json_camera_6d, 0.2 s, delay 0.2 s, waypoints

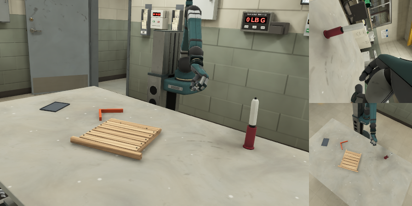R 187 -53 1258, -43 89 -16, 49 8 -87, 3, tips 17 34 106, 18 61 107, 6 43 74. Base. Camera 501, 6 -95 -29
{"arm": {"position": [0.187, -0.053, 1.258], "rotation": [0.756, 0.456, 0.470, 0.491, 0.079, -0.867], "gripper": 0.003, "thumb": [0.017, 0.034, 0.106], "index": [0.018, 0.061, 0.107], "middle": [0.006, 0.043, 0.074]}, "base": [0.000, 0.000, 0.000]}

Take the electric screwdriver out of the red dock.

{"arm": {"position": [0.287, -0.050, 1.269], "rotation": [0.592, 0.522, 0.614, 0.701, 0.043, -0.712], "gripper": 0.003, "thumb": [0.017, 0.035, 0.106], "index": [0.018, 0.060, 0.107], "middle": [0.006, 0.044, 0.074]}, "base": [0.000, 0.000, 0.001]}
